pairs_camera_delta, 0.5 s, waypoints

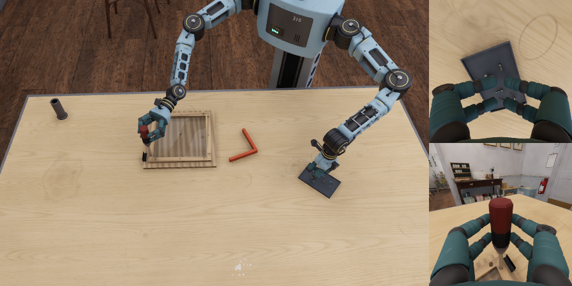R -265 -31 1338, -48 79 -38, -87 -40 27, 25, tips 19 -20 131, 19 22 130, -19 21 130, -19 -20 130. L 428 120 1395, -1 58 81, 87 -40 30, 8, tips 19 12 109, 19 -12 109, -19 -12 109, -19 12 109. Base. Camera 1995, 1 -59 -81

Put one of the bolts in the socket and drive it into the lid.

R: position x=+0 y=+3 z=+4 rotation rx=+0.2 ry=+0.1 rz=-0.1 grip=-15 thumb thumb_x=-1 thumb_y=+25 thumb_z=-11 index index_x=+1 index_y=-38 index_z=-21 middle middle_x=+0 middle_y=-39 middle_z=-23 ring ring_x=+0 ring_y=+38 ring_z=-23 | L: position x=-1 y=+1 z=+0 rotation rx=+0.0 ry=+0.0 rz=+0.0 grip=-1 thumb thumb_x=+0 thumb_y=+0 thumb_z=+0 index index_x=+0 index_y=+0 index_z=+0 middle middle_x=+0 middle_y=+0 middle_z=+0 ring ring_x=+0 ring_y=+0 ring_z=+0 | base forward=+0 left=+0 turn_left=+0.0
